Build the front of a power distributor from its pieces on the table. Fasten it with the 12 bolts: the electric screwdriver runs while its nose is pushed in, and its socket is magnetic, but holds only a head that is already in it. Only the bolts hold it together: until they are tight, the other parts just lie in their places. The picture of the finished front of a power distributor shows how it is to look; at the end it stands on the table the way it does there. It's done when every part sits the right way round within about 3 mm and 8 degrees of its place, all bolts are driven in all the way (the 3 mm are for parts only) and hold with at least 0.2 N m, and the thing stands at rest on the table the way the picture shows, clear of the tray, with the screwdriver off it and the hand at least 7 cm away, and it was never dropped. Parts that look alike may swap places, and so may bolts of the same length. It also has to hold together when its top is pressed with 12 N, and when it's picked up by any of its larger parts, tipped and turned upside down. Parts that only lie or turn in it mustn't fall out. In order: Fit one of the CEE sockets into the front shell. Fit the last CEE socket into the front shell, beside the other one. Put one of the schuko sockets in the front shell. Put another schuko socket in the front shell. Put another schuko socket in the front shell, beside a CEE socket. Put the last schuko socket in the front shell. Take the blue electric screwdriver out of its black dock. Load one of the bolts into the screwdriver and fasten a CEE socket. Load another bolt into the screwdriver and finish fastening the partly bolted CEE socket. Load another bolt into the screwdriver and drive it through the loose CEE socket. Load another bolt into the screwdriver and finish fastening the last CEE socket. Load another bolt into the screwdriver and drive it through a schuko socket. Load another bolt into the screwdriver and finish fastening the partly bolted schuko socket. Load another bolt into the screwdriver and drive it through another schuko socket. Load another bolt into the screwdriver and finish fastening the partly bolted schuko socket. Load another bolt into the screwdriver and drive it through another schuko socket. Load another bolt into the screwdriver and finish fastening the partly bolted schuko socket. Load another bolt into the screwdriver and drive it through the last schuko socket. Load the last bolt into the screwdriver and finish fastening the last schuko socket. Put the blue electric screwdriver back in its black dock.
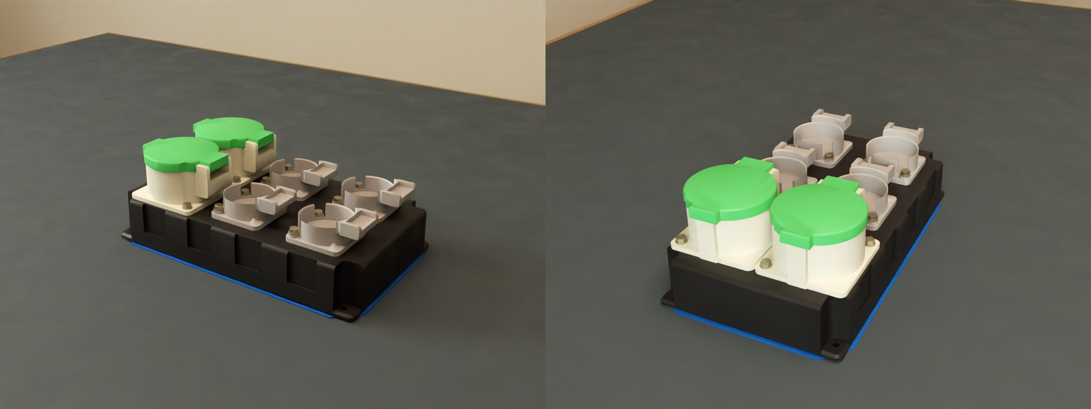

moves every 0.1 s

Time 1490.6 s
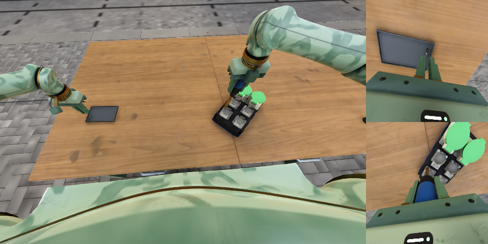C563 R552593329498600502600502510036e613541289 L378628326499600499400499499009e372539262

hold
hold
hold
hold
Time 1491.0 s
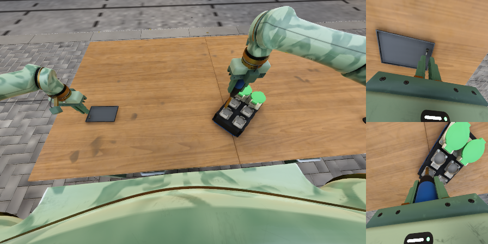C563 R552593329498600502600501510036e613541289 L378628326499600499400499499009e372539261

R501503499
R501504499
R501504499
R501504499
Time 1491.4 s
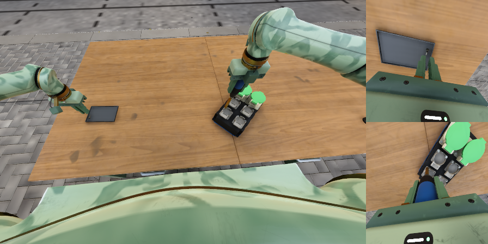C563 R552594329498600502600501510036e613541289 L378628326499600499400499499009e372539262

hold
R501504500
R501504500
R501504499
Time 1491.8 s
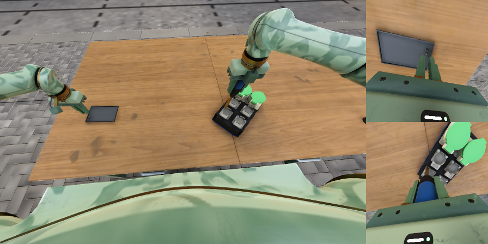C563 R552594329498600502600501510036e613542289 L378628326499600499400499499009e372539262

R501504499
R501504499
R501504499
R501505499
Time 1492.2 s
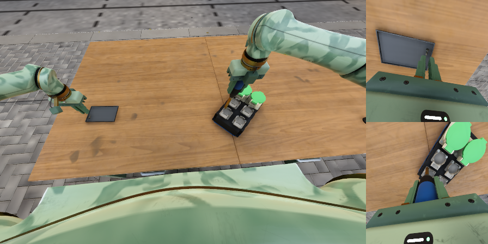C563 R552594329499600502600501510036e613542289 L378628326499600499400499499009e372539262

hold
hold
hold
R501504500
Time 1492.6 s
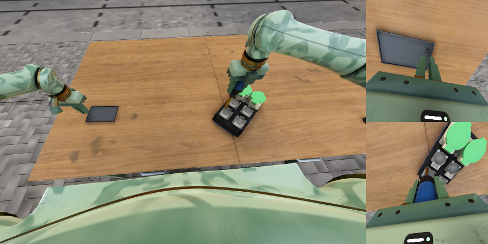C563 R552595329498600502600501510036e613542289 L378628326499600499400499499009e372539262

R501505500
hold
R501504499
R501504499
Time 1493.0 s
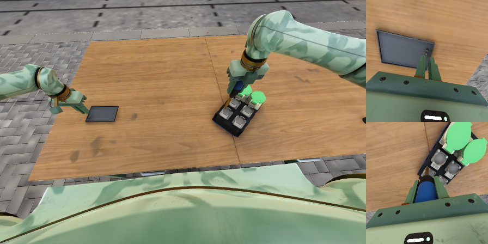C563 R552595329499600502600501510036e613542289 L378628326499600499400499499009e372539262

R501505499
L501502500
L501506500
L501511500
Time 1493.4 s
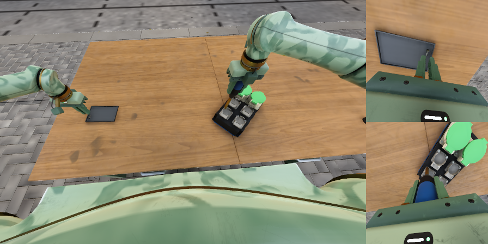C563 R552595329499600502599501511036e613542289 L378630326499600499400499499009e373540262

L500514500
L500513500501500499500
R501505499 L500509500
L501505500
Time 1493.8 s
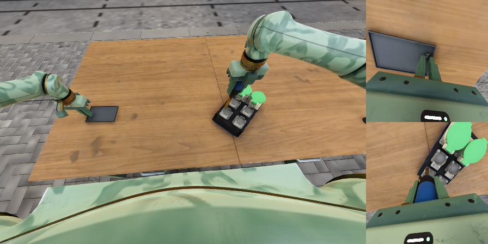C563 R552595329499600502600501510036e613542289 L378635326500600500400500499009e374543263

L502501500
L502500500
L502499500
L502501501
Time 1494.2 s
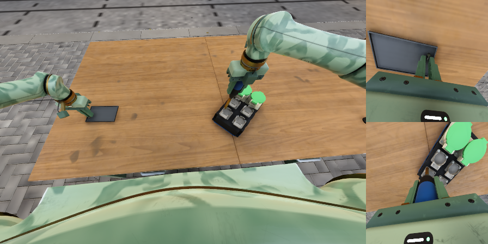C563 R552595329499600502600501510036e613542289 L379635326500600500400500499009e374543263

L501503501
L501503501
hold
hold
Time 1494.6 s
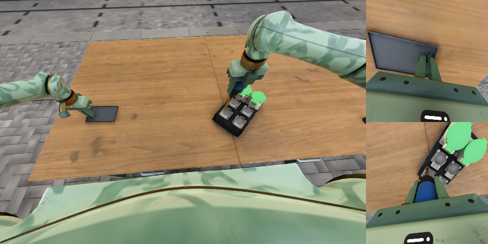C563 R552595329499600502600501510036e613542289 L379636326500600500400500499009e374544263

L500500500500499500491
hold
hold
hold
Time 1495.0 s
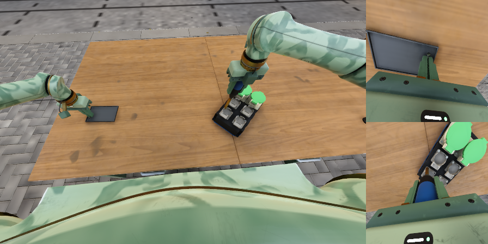C563 R552595329499600502600501510036e613542289 L379636326500600500400500498002e374544263

hold
hold
hold
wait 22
L501496500500501500500
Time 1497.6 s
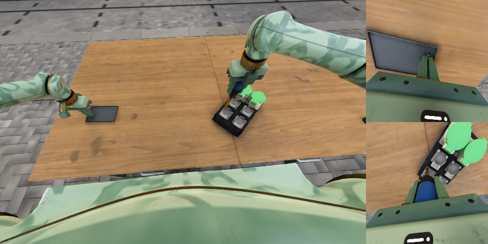C563 R552595329499600502600501510036e613542289 L379636326500600500400500498003e374544263

R501503499 L501490500
R501501499 L504483500501505499500
R501496499 L509476500502511497500
R501491499 L515477500504519495500
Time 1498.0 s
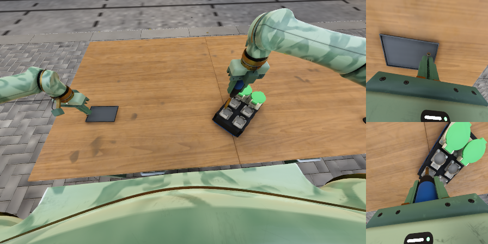C563 R552594328499600502600501510036e613542289 L381628326503600502401502510003e372540261

R500487499 L522483500505527493500
R498480499 L526490501507532491500
R495478499 L528494502507534490500
R491479500 L528497502508535491500
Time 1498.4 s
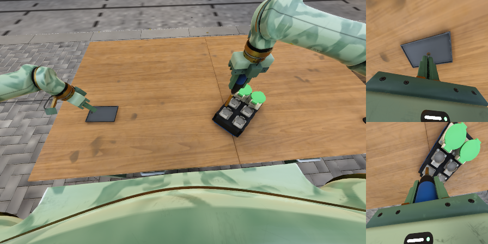C563 R550586328499600502600501510036e612538290 L392624326517598507417511554003e370539258

R488481500 L528497502509535491500
R484484500 L529496501511534492500
R481487500 L529495500513533493500
R478490500 L530496499515533494500
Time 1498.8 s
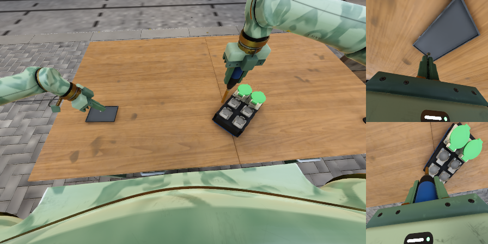C563 R543581329499600502600501510036e608534294 L405623326532594511454505589003e370541257

R476492501 L530497500517532495500
R475493501 L529496501519530496500
R475493501 L528495502521529496500
R475493500 L529495502523528496500
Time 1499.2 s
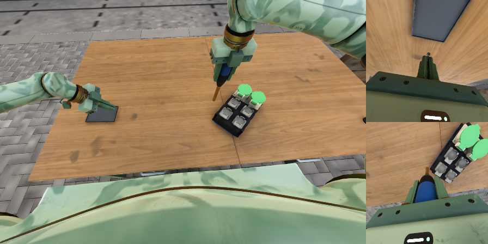C563 R533578329499600502600500510036e600531300 L417621327543588520496480598003e369543255

R476493500 L528494503524527496500
R475493500 L528493503525527496500
R475493500 L527494503525527496500
R475493499 L527495502525527496500
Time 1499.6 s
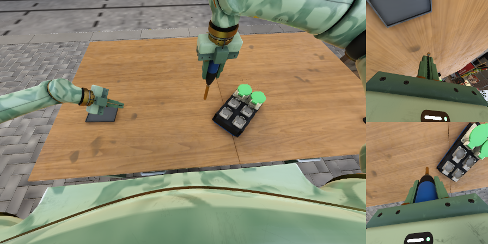C563 R524576329499600502600500510036e591528304 L427619327556578528527451583003e369547253

R475493499 L528495502525527496500
R476494500 L528494501525527496500
R476494500 L528493500525527496500
R476494500 L528494499525526496500
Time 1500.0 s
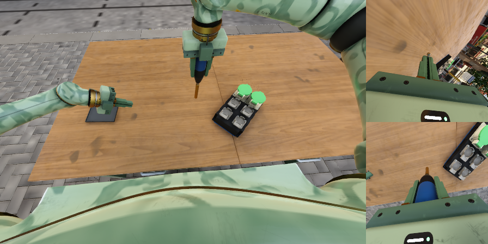C563 R512574329499600502600500510036e582526307 L440617328573562528551423539003e371554253

R476494500 L528495499525526496500
R476494500 L527495499526526496500
R476494501e477499504 L527495498527526497500
R476493500 L528495497528524497500
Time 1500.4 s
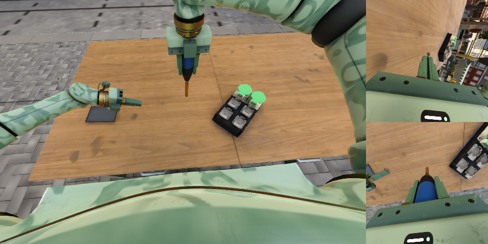C563 R502572330500600502600500510036e572524310 L451616328585549519552415488003e376562256

R475494499 L528494497529521497500
R475494498 L528494498531519496500
R475495498 L527494499532517496500
R477496499 L527494500533515495500
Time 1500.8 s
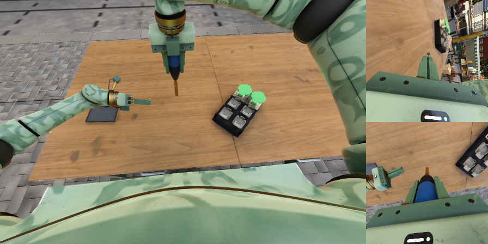C563 R491571330499600502600500510036e562522310 L462614328592537514538430439003e381569258

R479498500 L526494501534513494500
R483499500 L526494502534511494500
R486500500 L527495502535510494500
R489501500 L526495501534509494500
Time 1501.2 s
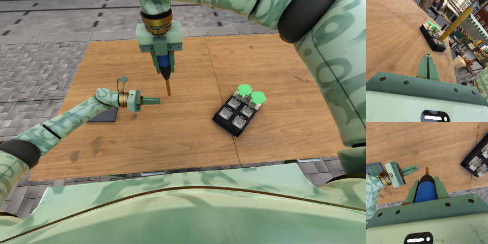C563 R484571330499600502600500510036e554522310 L473612329597522513520466408003e389578259

R492503499 L524495499532509493500
R495503499 L520496498527508494500
R498502499 L515498498519505496500
L509499499511503498500
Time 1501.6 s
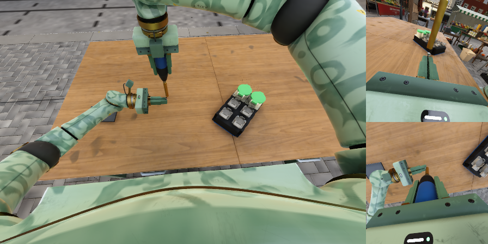C563 R482572330499600502600501510036e551523310 L481611329599511509509498400003e397585260

hold
L500499500
hold
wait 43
R500499499
